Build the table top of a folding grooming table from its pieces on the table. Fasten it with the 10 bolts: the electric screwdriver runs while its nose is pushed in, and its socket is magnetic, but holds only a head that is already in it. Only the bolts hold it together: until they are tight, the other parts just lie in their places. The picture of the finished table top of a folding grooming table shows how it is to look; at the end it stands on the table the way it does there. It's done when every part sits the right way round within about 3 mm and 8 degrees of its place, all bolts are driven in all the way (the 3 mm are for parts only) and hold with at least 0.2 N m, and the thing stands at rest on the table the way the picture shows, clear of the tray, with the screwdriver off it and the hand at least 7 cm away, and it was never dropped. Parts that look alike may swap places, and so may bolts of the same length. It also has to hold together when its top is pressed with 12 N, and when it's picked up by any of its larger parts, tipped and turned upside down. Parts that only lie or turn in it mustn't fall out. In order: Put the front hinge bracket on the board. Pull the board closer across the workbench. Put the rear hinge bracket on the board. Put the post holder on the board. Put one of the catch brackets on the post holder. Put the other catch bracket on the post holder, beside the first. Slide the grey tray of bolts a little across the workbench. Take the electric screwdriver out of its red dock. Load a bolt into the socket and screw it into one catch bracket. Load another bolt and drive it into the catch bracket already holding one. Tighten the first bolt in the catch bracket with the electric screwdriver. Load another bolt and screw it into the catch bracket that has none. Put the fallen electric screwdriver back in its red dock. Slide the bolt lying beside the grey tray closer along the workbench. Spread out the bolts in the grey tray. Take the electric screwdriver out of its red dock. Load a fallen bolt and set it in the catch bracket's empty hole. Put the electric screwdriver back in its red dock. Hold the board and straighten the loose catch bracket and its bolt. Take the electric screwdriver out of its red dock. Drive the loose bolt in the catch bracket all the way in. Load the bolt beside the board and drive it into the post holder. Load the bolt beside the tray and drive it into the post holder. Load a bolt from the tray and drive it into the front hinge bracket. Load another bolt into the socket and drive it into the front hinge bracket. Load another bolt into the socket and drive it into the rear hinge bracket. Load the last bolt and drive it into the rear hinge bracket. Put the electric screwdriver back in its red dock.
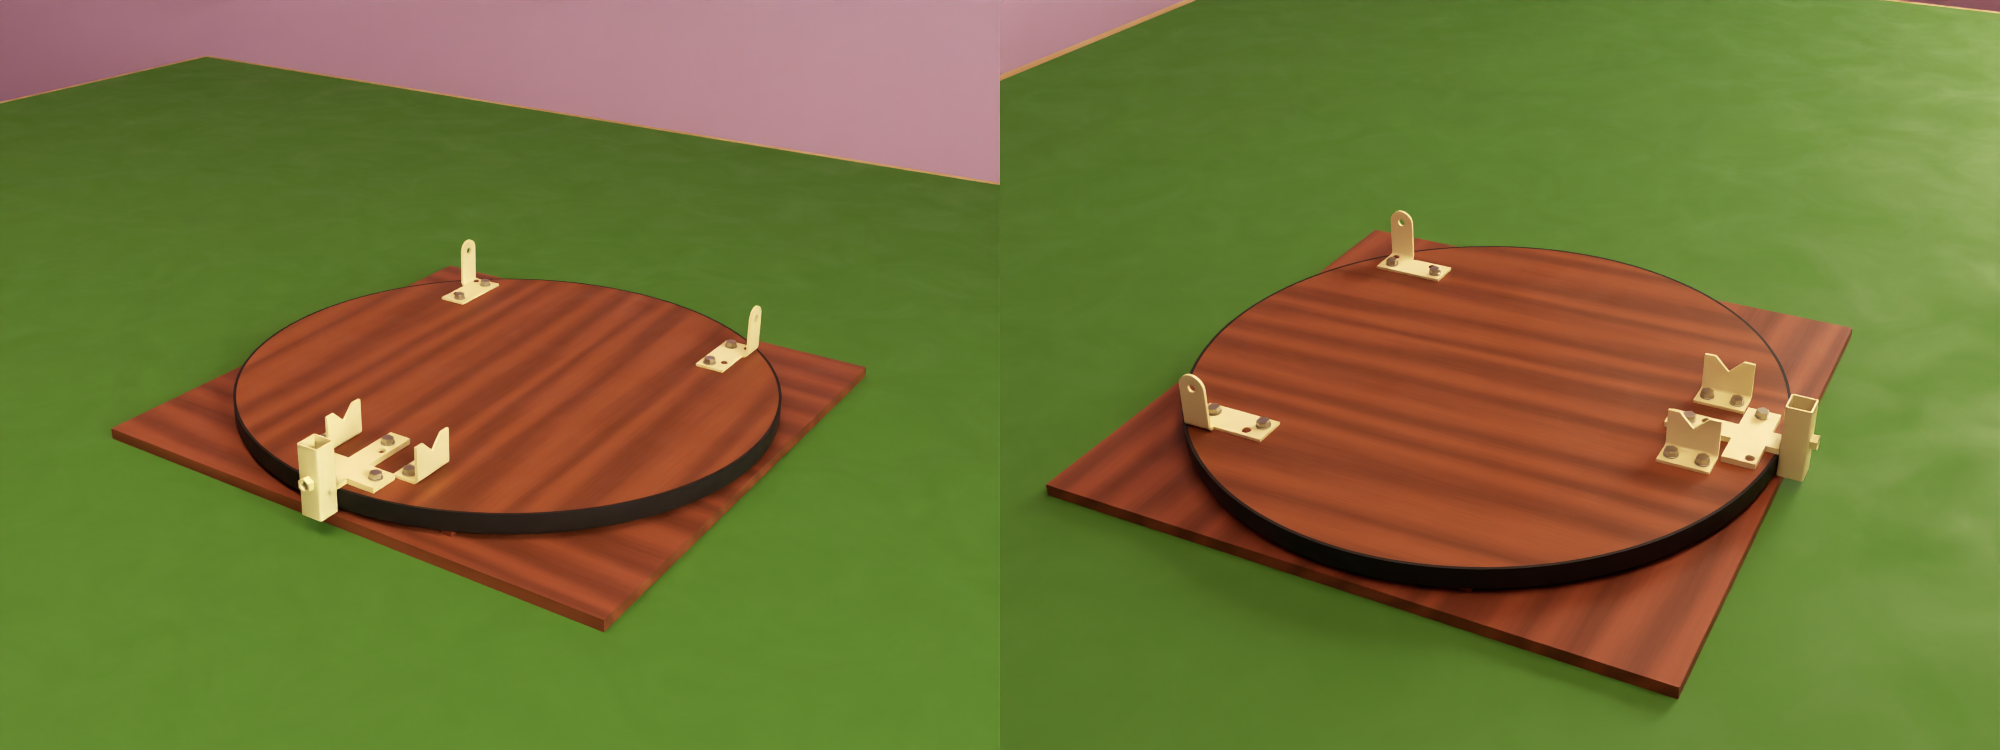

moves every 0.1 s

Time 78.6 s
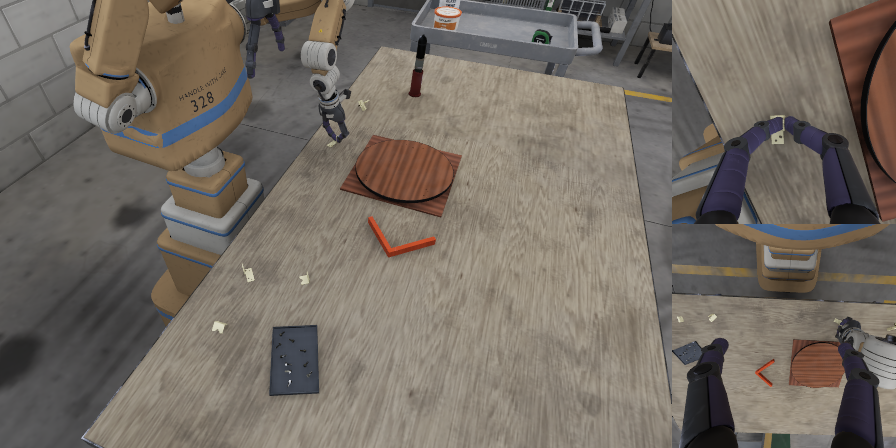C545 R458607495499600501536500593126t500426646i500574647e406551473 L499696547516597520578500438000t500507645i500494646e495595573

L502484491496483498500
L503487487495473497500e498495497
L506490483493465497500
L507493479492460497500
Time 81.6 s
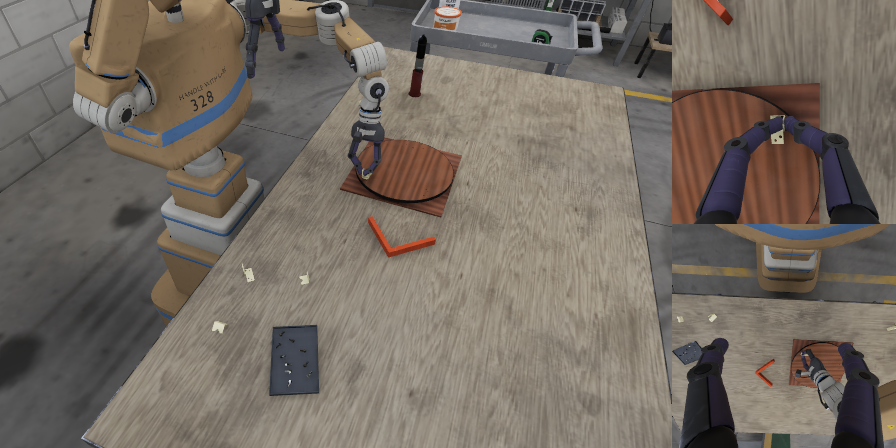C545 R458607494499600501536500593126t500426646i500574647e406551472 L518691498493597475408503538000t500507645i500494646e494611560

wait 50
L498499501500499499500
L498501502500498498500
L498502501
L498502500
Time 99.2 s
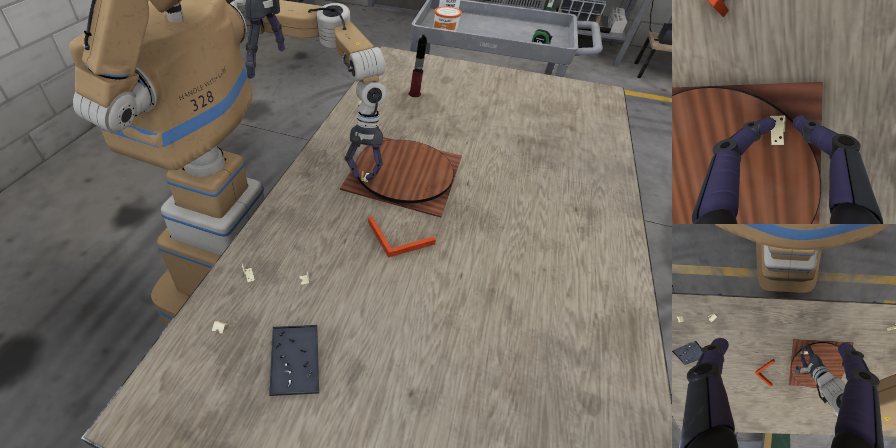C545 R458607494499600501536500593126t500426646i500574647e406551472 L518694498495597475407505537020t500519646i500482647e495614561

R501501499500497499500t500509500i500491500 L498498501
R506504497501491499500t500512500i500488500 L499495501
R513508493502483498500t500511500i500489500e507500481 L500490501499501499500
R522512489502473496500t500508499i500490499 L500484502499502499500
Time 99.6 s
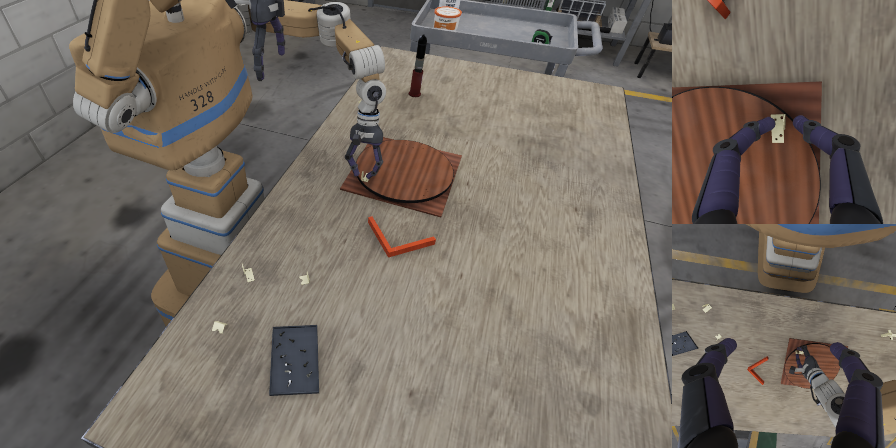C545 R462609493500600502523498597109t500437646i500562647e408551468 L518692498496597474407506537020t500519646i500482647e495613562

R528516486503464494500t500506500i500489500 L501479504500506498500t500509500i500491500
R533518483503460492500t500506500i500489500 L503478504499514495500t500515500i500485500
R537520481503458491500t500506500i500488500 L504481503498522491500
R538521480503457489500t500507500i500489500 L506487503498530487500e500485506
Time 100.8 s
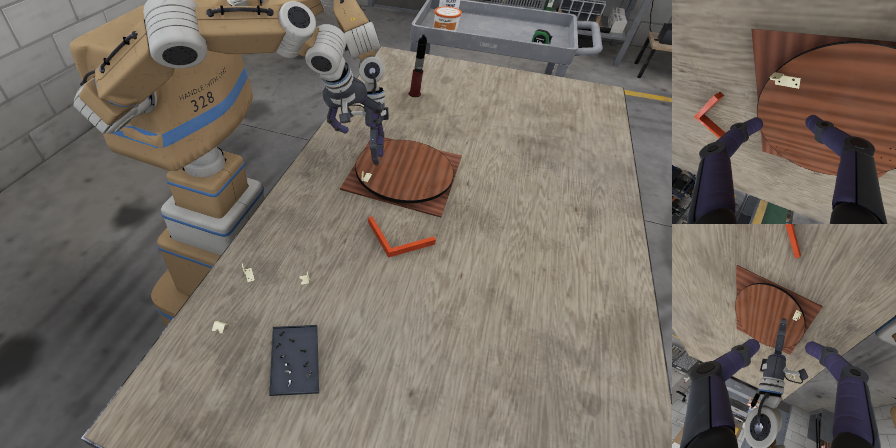C545 R511637473530590531405529509054t500463646i500533647e430571436 L528680502512594468526528592050t500534646i500467647e496597572

R535532483491470472500t500503500i500501500e516538474 L509496503504539479500
R533536483488472471500e515541475 L509497502505539478500
R530535484485475472500e513540480 L509497502506538479500
R529538483482477472500 L509499503507538479500e501501502
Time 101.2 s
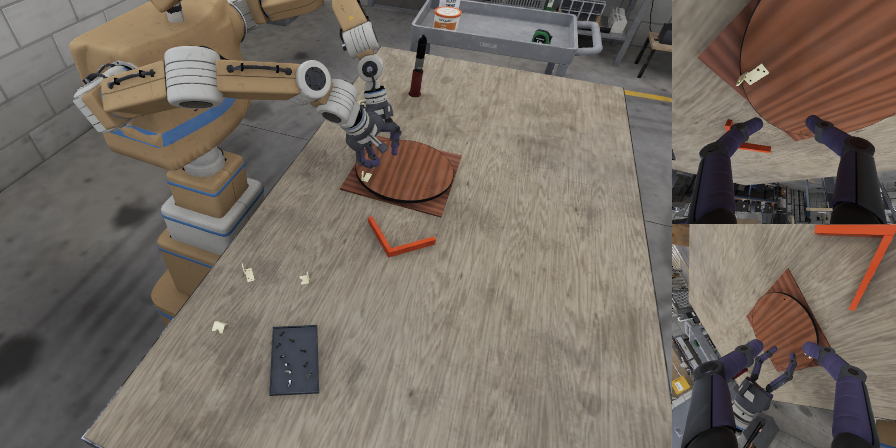C545 R528653465552578536434563459047t500467646i500531647e436587427 L533679503522591465584501554050t500534646i500467647e495592574

R529538485479481473500e512540495 L509501503508538478500e503507505
R529539486475484476500e514543502 L509503503509538478500e503509504
R529538487473487478500 L510504503510537478500e504510504
R528538488471489481500e515543517 L510506504511537476500e504512505
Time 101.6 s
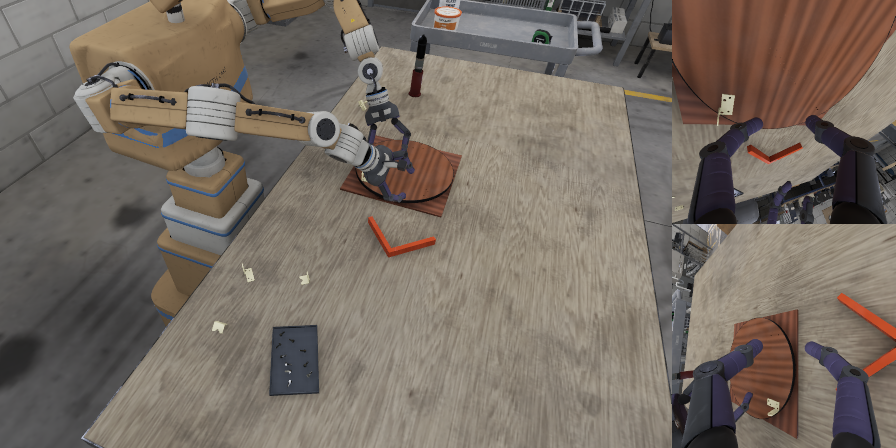C545 R540669459567568529468562428049t500467646i500533647e441603427 L537681504529588462595471506050t500534646i500467647e496595577

R525532489472492485500e513543521 L510507504511536476500e505515506
R519527490476495490500 L510507503513536476500e505516506
R514516494482497493500e508527524 L510505502514536475500e504514503
R507509498490499496500 L509506502515536475500e503514503
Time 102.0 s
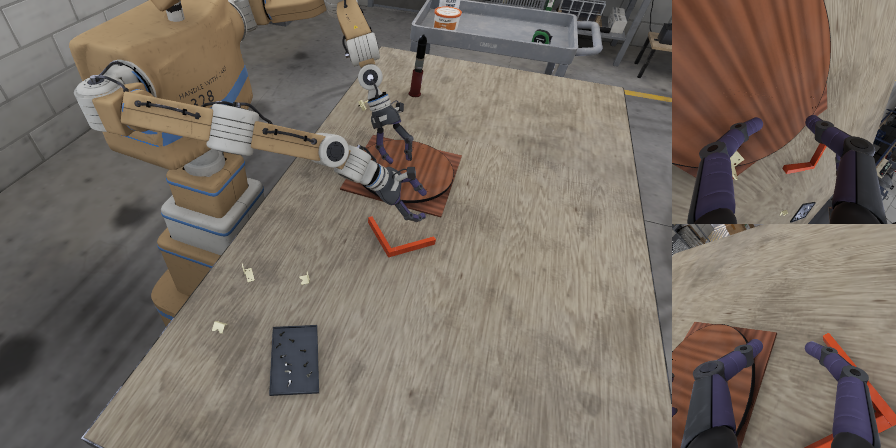C545 R551682454577562513488535407049t500467646i500533647e446617436 L543684505538583460567445450050t500534646i500467647e498600580

R501503499496500498500 L508506502515534476500e503514504
L509504502516533475500e502511502
L509506503516532475500e502510501
L508505503516530477500e502511502
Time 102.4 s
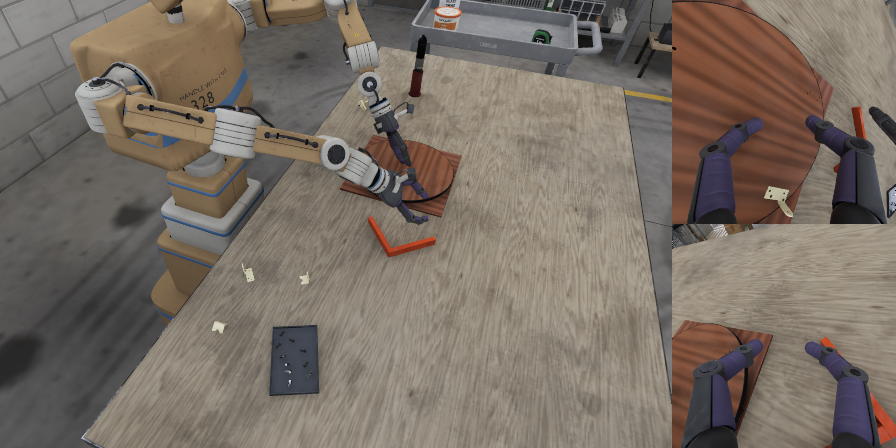C545 R553684453579561510489529405049t500467646i500533647e446619437 L548688506548577457503450413050t500534646i500467647e499605582

L507503503515525480500e502510502
Re501506504 L504504502512519484500
L503500500507512489500e501508500
hold
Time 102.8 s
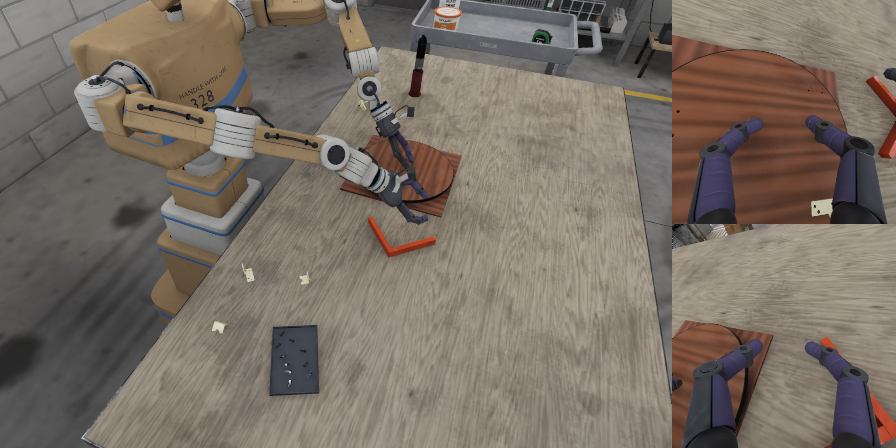C545 R553684454579561510489529405049t500467646i500533647e446620437 L551689507553573456467470410050t500534646i500467647e499608583

hold
L499498500500500500500
hold
hold
L498498500
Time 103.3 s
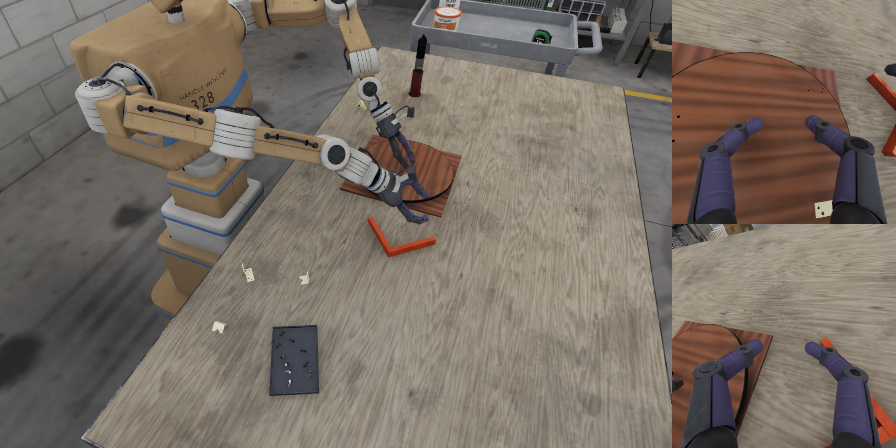C545 R553684453579561510489529405049t500467646i500533647e446620437 L551689507553573456466471411050t500534646i500467647e499608583

B500503500
B502514500
B504528500
B505542500
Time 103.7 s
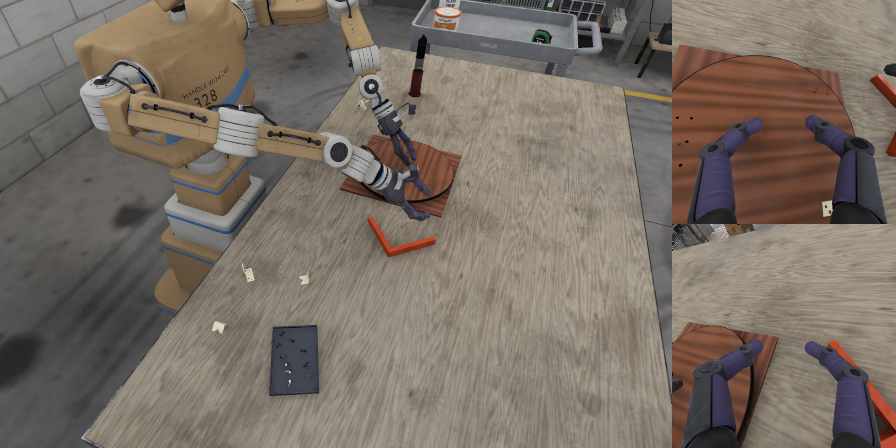C545 R556684458579560510489530405049t500467646i500533647e449620443 L554689512553573457466472410050t500534646i500467647e502608589

B506550501
B507554501
B506551501
B505543501
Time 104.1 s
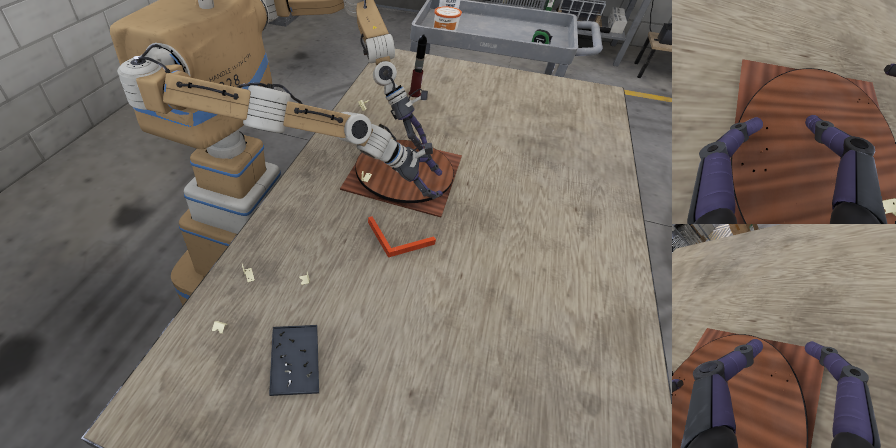C545 R566684477579561510490529405049t500467646i500533647e460620463 L564689531553573456466471411050t500534646i500467647e513608609

B504532500
B502517500
hold
hold
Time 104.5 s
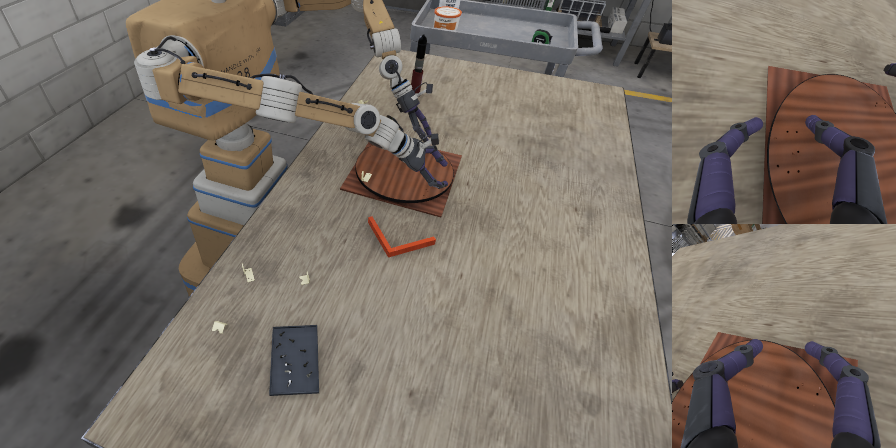C545 R571684487579561510490529405049t500467646i500533647e464619469 L569689540553573456466471411050t500534646i500467647e517608616

hold
hold
hold
hold
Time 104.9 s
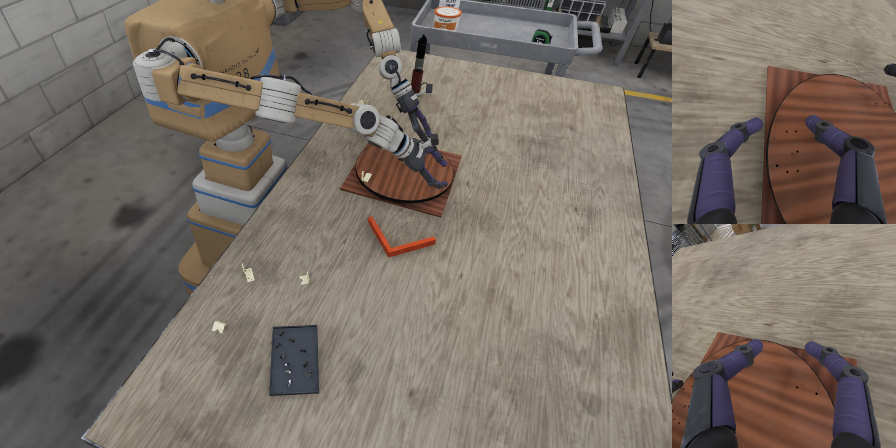C545 R571684487579561510490529405049t500467646i500533647e464620470 L569689541553573456466471410050t500534646i500467647e517608617

hold
hold
hold
hold
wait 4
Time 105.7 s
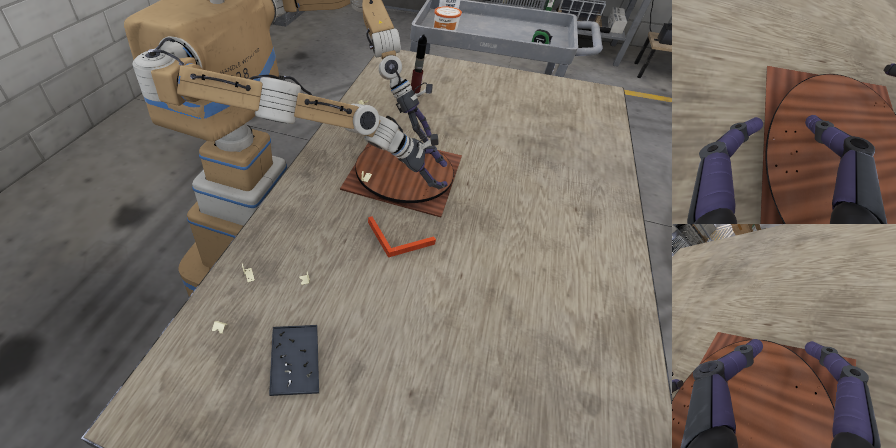C545 R571684487579561510490529405049t500467646i500533647e464620470 L569689540553573456466471410050t500534646i500467647e517608616

R497504499 L499498499
R497515498 L499499497
R498517497 L499499497500501500500
R498509498499500499500
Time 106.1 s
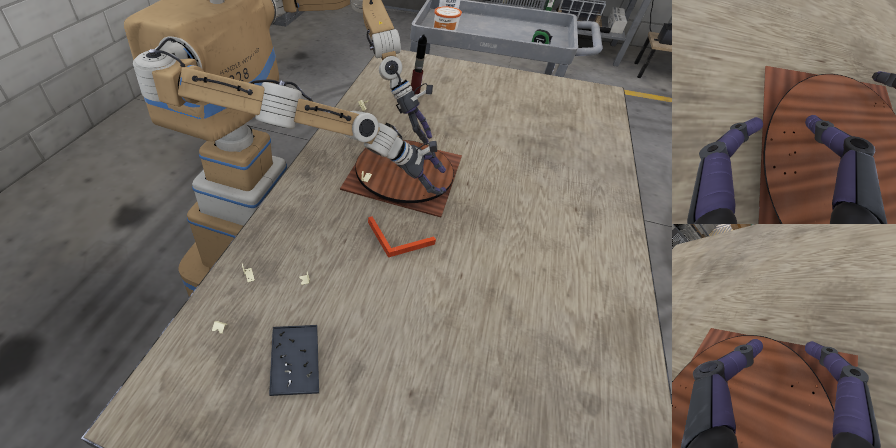C545 R571689486579561510490530405049t500467646i500533647e464624472 L569689539553573456466471411050t500534646i500467647e517608616

hold
hold
hold
hold
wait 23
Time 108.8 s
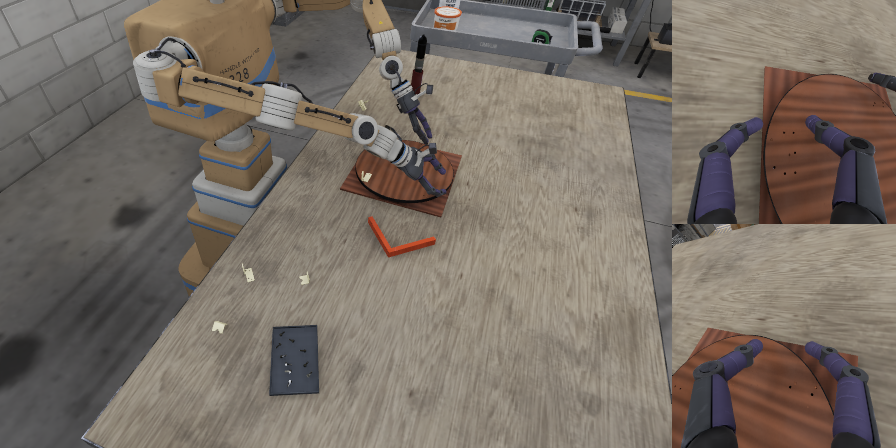C545 R571690486579560510490529405049t500467646i500533647e464624472 L569689539552573456465471411050t500534646i500467647e517608616

R497502501 L498502499
R497508501501501500500 L498509499
R497512501 L498513498500500499500
R497513502 L497513497
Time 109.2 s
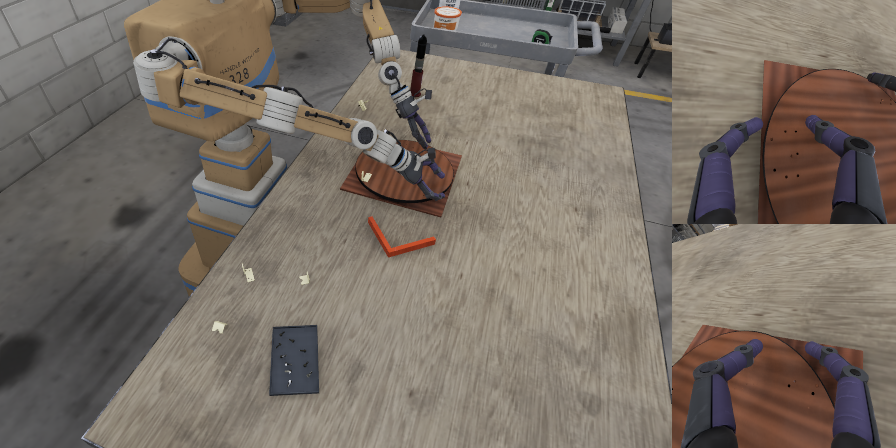C545 R571694486579560510489530405049t500467646i500533647e464628473 L569694539553573456465471411050t500534646i500467647e517611615

R495509504 L495509496
R493504506 L494503495
R488500505 L489500495
R481499504e495495478 L483499496
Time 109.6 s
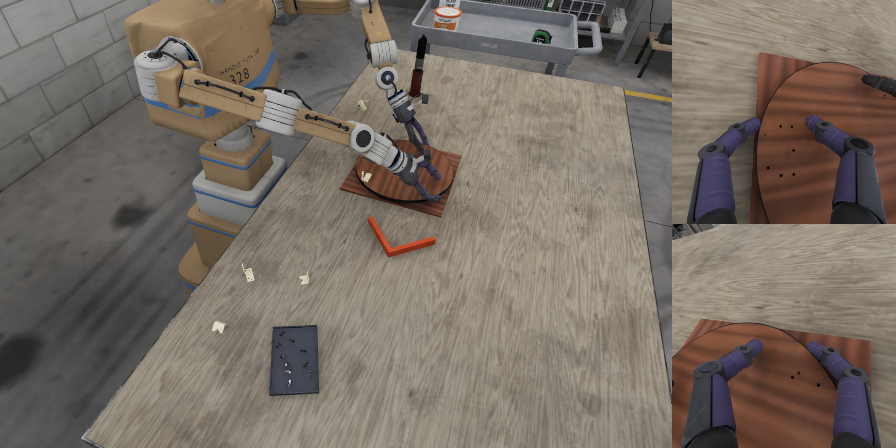C545 R568697488580560509489529405053t500467646i500536647e463628472 L566696537553572456465471411053t500534646i500464647e517613613

R475500503 L476499497
R470500503i500496499 L471500498
R468500505i500494499 L468500498i500508499
R468501506i500491499 L467501498i500512499
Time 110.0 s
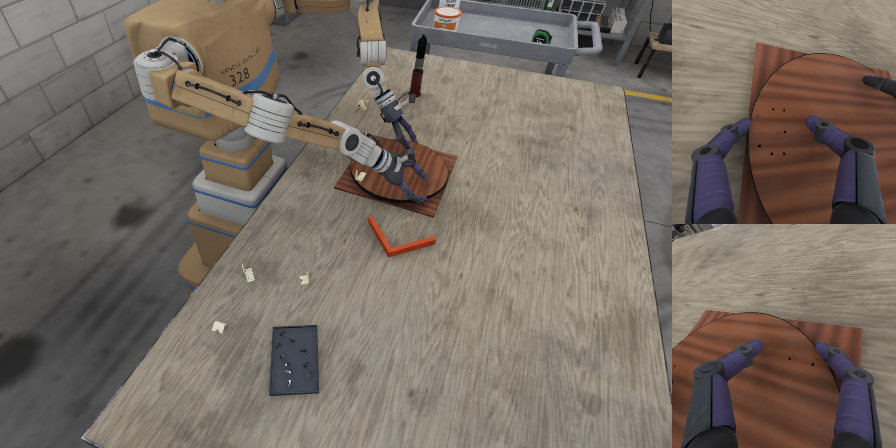C545 R558696488580559508489529405059t500467646i500543647e460624459 L556695537555572457465473411062t500534646i500455647e517611614

R469500506i500488499 L467501498i500515500
R468500506 L466501498i500516500
R469500507 L467501497
R470500506i500484498 L467501498i500520499
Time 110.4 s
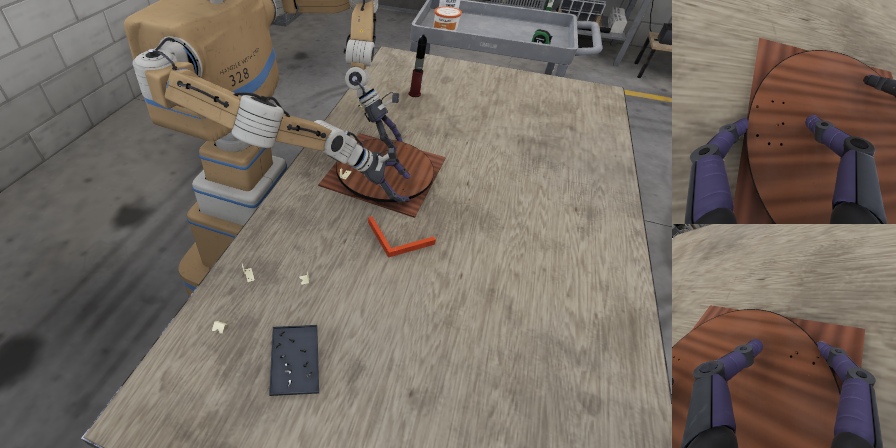C545 R546696488580560508489528405061t500467646i500544648e455621451 L544695538554572457465473410063t500534646i500454647e517611613

R471500506i500481498 L468501498i500522499
R469501505i500479497 L467501497i500525498
R469500506i500478497 L468501496i500527497e498501486
R470500506i500476496 L468501495i500529497
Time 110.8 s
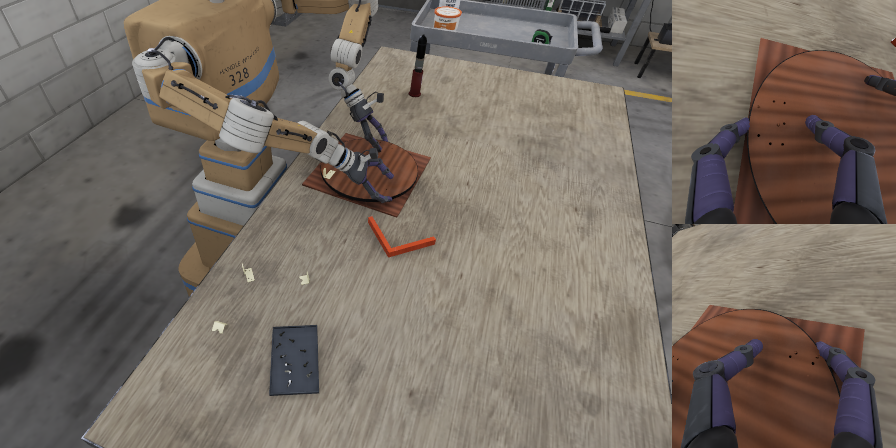C545 R533696488580560508488528405060t500467646i500543647e451619444 L532695538554572457465473410062t500534646i500455647e516611609

R474500507i500474496 L470501496i500530496
R480500507502499501500i500473495 L474502496i500532495
R487499506i500471494 L482502496i500534494
R494500505i500469494 L489501497i500535493
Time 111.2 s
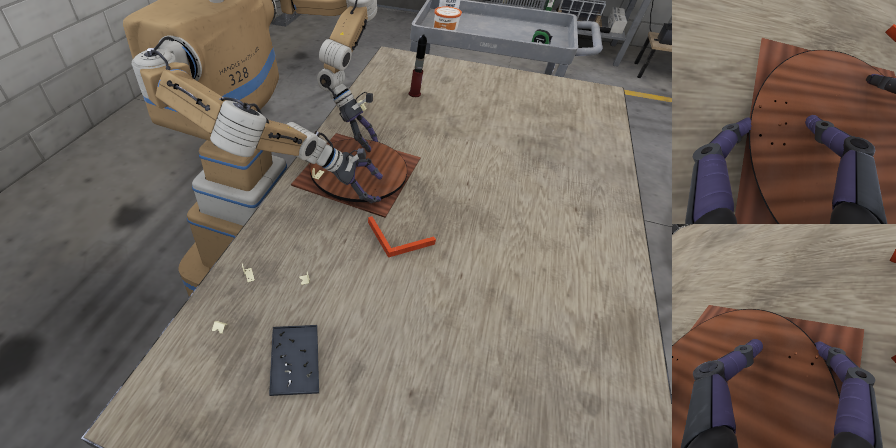C545 R527696487580560508488528405058t500467646i500542647e447618440 L525696538555572457465474410059t500534646i500458647e515611603

R500500503i500468493 L495500499i500536493
R504501502i500477496 L501499500i500526496
R506499501i500478496 L504498501i500525496
R506499501 L506498500i500523495
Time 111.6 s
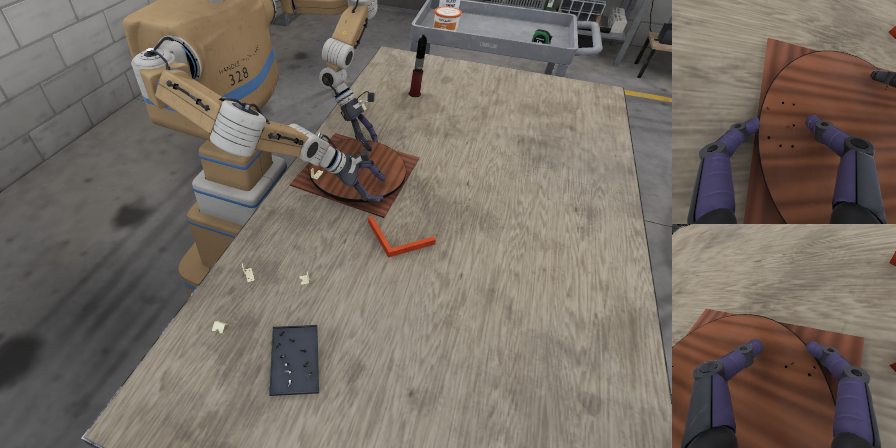C545 R529696486579560509489529405049t500467646i500532646e447618440 L527696540553573457465473410049t500534646i500468646e516611607

R504499501 L505498499
hold
R500498504i500486497 Li500517496
Ri500487497 Li500515497
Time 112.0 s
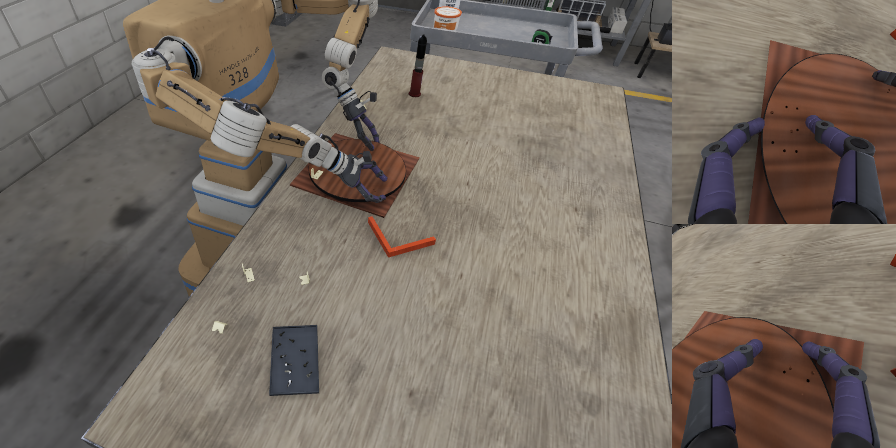C545 R530696486579560509489529405046t500467646i500529646e447619440 L528696540553573457465472411046t500534646i500471646e516611609

hold
Ri500488498 Li500514497
Ri500489498 Li500513498
Ri500490498 Li500512498
Ri500490498
Ri500491498 Li500511498
hold
Ri500492499 Li500510498
Ri500493499 Li500509499
hold
Ri500493499 Li500508499
hold
Ri500494499 Li500508499
Li500507499
Ri500495499
Li500506499
Ri500495499
Ri500495499 Li500506499
Li500506499
Ri500496499
Li500505499
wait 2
Ri500496499 Li500505499
hold
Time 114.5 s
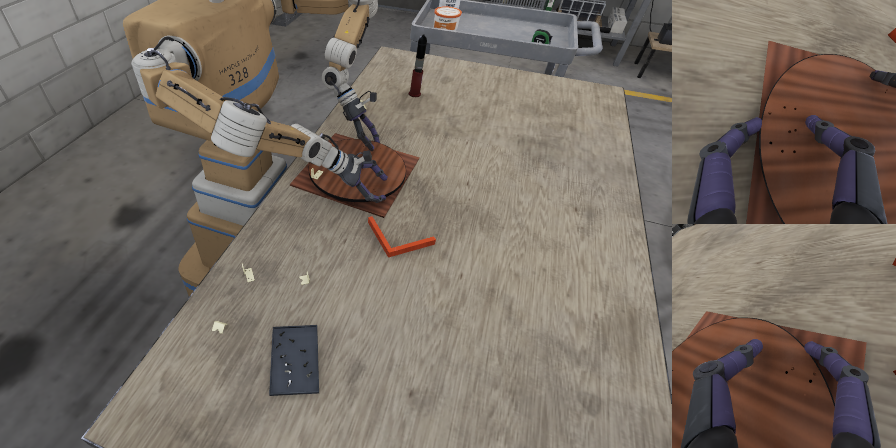C545 R530696486579560510489530405049t500467646i500532646e448619441 L528696540553572456465471411050t500534646i500467646e516611609

Li500505499
Li500504499
hold
Ri500496500
Li500504500
Ri500497500
L499498500
hold
hold
hold
hold
Li500504500
hold
hold
hold
hold
hold
hold
hold
hold
hold
Ri500497500 Li500503500
hold
hold
hold
Ri500497499
hold
hold
hold
hold
Li500504499
hold
hold
hold
hold
hold
Li500503500
hold
hold
Ri500496500
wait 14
Li500504499
hold
hold
Ri500496499
hold
hold
Li500503500
hold
hold
hold
hold
hold
hold
hold
hold
Ri500497500
hold
hold
hold
hold
hold
hold
Ri500496499
hold
hold
hold
hold
hold
hold
hold
hold
hold
hold
hold
hold
Li500504500
hold
Ri500496500
hold
Li500504499
hold
hold
hold
hold
hold
hold
Li500503500
Ri500496499
hold
hold
hold
hold
hold
hold
hold
Li500504499
Ri500497499
hold
hold
R499498499 L500498502
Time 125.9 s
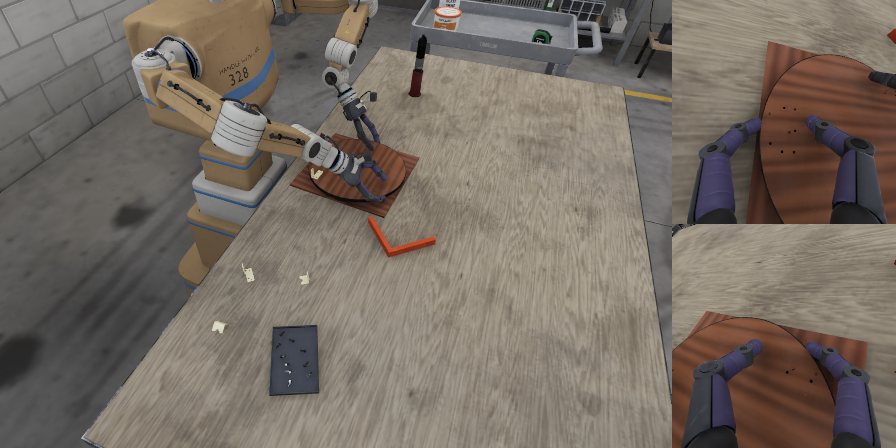C545 R530696486579560510489530405050t500467646i500533646e448619441 L528696540553572456465471411050t500534646i500467646e516611609

R500497496 L501497505
R501495494 L502495507i500503500
R501492493 L502491508i500500501
R500487492500501501500i500502501 L501486507i500497501
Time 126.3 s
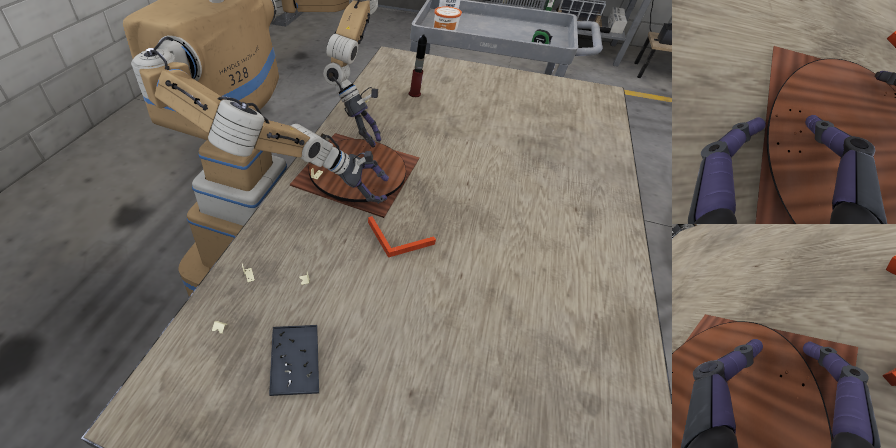C545 R531695484579560510489530405047t500467646i500530646e447618439 L529694542553572456465471411047t500534646i500470646e517610612

R497483490501502502500t500510500i500492501 L501483505
R490482486502504504500t500512500i500489501 L500483504
R483484481503507507500t500513500i500488500 L500486502
R475489474504510511500t500512500i500488500 L499491501
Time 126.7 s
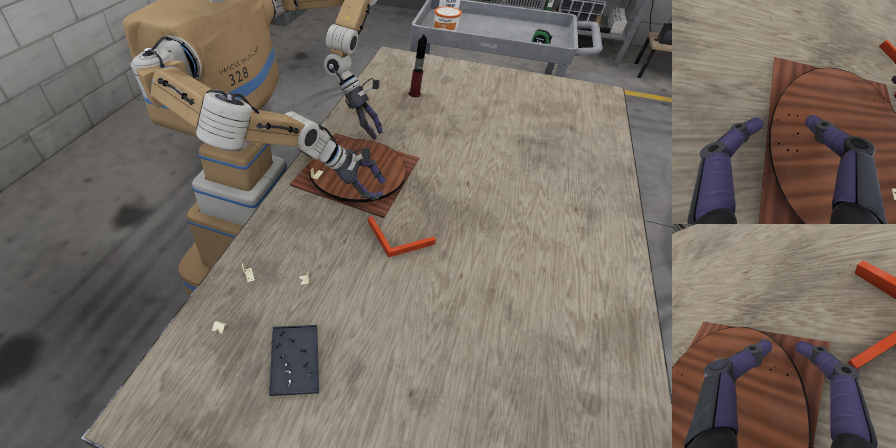C545 R526688476574566506479532408024t500479646i500521647e442611436 L530687544553572456465471411050t500534646i500467647e516605615

R469494469505513513500t500506498i500492498e485481490
R466495466505515514500t500514495i500480493 L499498500
R464495464505516515500t500521490i500470485
R463495463504516514500t500520491i500473485
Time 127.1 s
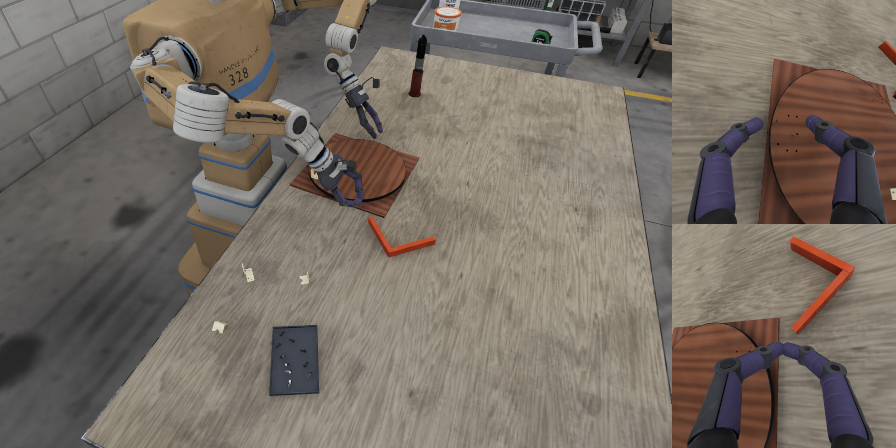C545 R511686461560580497453532418000t500493642i500504642e434603430 L530687544553572456465471411050t500534646i500467647e516604614

R462495463503516514500t500512494i500483491
R462496463502517514500t500493504i500509505
R463498463502518514500e487488496
R463498463501518513500
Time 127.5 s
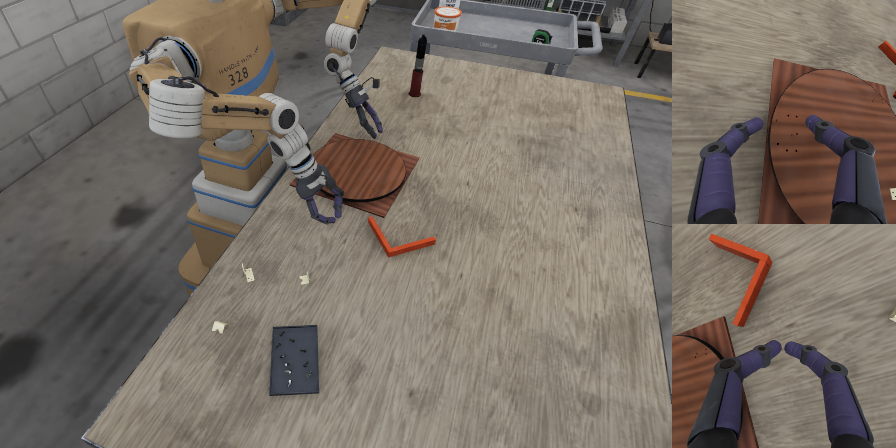C545 R495686444542590488429524434006t500488646i500510646e425599426 L530687544553572456465471411050t500534646i500467647e516604614

R464497464500518513500i500505502e489498496
R463496465500518513500
R464495466499518512500
R467496468498516511500 L500498501
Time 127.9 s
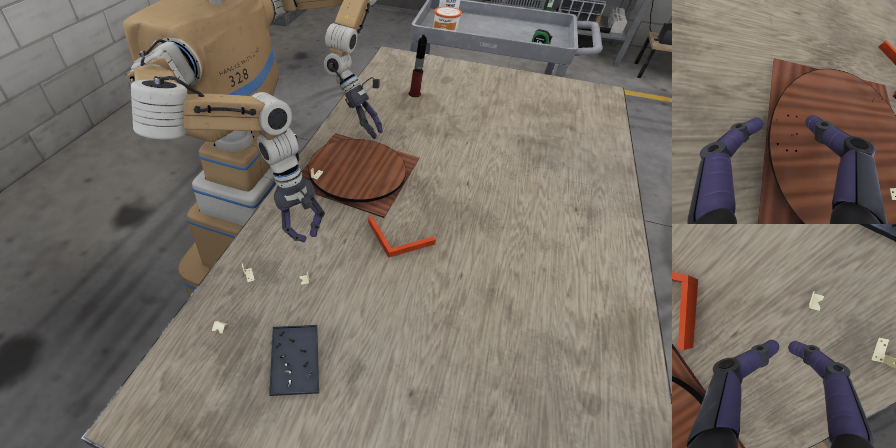C545 R479685428521595479411510455010t500486646i500513647e419598424 L530687544553572456465471411050t500534646i500467647e516604614

R472497473498514509500
R479497480498511507500e501495502
R487497488498507505500
R494498495
